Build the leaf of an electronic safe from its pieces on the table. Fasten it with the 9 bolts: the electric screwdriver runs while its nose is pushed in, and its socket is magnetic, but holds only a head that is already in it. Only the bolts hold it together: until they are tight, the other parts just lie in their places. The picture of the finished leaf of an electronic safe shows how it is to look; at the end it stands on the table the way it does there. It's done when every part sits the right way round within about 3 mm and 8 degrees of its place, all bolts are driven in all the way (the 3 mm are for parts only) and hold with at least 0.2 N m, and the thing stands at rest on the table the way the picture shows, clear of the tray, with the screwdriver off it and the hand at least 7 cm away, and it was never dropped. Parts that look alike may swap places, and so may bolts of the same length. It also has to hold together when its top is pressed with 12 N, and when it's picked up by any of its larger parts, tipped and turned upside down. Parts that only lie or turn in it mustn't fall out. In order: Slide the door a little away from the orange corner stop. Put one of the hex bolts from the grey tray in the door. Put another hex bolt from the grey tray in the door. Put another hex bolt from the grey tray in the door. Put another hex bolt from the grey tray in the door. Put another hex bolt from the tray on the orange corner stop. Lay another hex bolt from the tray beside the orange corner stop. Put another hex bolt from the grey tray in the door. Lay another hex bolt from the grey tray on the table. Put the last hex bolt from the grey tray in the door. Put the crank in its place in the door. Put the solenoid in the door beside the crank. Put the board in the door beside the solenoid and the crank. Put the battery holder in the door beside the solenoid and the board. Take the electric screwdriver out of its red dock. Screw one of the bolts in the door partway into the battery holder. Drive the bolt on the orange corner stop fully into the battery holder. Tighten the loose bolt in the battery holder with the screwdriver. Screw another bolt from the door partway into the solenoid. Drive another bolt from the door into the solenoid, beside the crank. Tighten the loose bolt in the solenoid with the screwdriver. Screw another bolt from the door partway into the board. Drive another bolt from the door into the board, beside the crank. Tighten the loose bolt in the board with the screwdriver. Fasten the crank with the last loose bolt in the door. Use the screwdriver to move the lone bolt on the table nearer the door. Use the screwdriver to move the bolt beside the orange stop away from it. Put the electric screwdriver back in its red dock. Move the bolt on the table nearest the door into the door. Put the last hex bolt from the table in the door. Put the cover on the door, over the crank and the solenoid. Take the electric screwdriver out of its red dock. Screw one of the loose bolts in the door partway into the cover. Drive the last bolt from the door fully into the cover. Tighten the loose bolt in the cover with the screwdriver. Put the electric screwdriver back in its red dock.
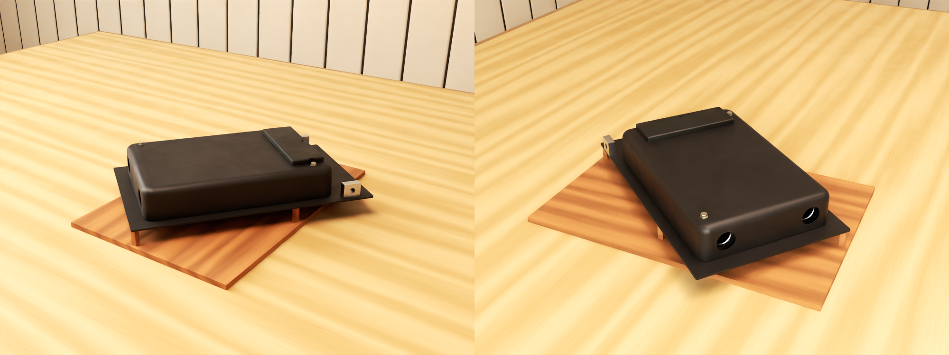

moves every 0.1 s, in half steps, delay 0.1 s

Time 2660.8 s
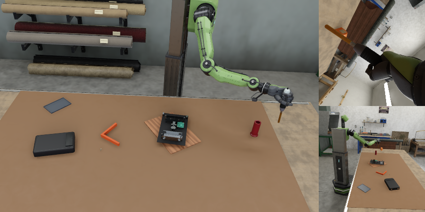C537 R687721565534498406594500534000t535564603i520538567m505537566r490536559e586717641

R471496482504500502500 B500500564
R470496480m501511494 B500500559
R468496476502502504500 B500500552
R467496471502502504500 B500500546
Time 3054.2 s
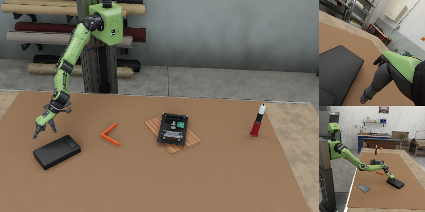C537 R356782547488599489428484432071t515488623i515605624m506543575r490540566e363735643

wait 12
R494500502t500504501i500495501
R476504512498506504500t500511501i500489501
R454504523498514507500t500514501i500487501
R434502533495520510500t500512498i500487493
R420496539495524512500t500510493i500487487
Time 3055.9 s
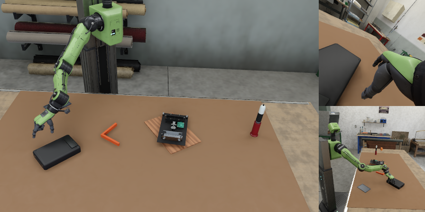C537 R351782549485598489426481436055t515499624i515594625m506543575r490540566e360735645

R416490546493526516500t500508490i500495492
R414484550490528519500t500503494i500498493
R416478553488526520500t500503493i500499497
R421472555487526522500t500503499i501497499m500500499r500500499
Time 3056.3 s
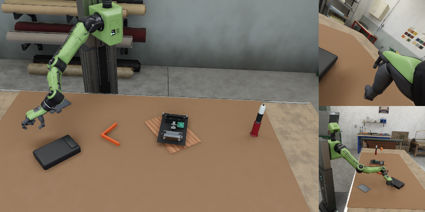C537 R331780559471595486418468454038t515510616i515582613m506543575r490540566e346732651

R428466551484522524500t500509498i501493499m500500497r500500498
R437462549482520526500t500501498i500501500m500501500r500501500
R445462547484516524500m500500501r500500501
R457468539486514520500r500500501
